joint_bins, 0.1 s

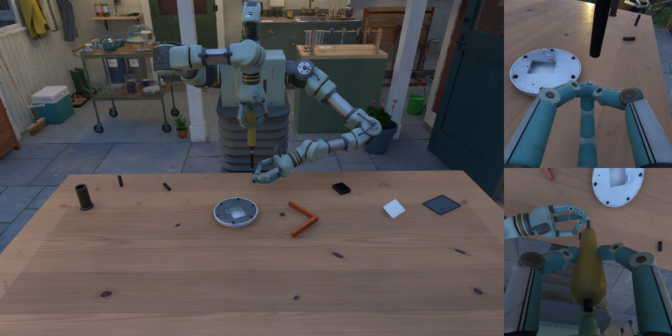R joints 113 15 -89 100 -103 114 -26, 420 -5 1061, -2 0 -100, -26 -97 1, 23, tips 0 -19 145, 18 10 145, -16 9 145. L joints 43 49 -74 122 -122 19 -69, 419 9 838, 29 -90 -32, -71 -43 55, 0, tips 0 5 143, 5 0 143, -5 -4 143. Torso joints 306. Base. Camera 1535 0 1545, -86 -1 -51, 0 100 -1

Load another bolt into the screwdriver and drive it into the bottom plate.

128 128 128 128 128 128 128 15 128 128 128 128 128 128 128 128 128 128 128 128 128 128 128 128 58 128 128 128 128 128 128 128 128 128 128 128 128 128
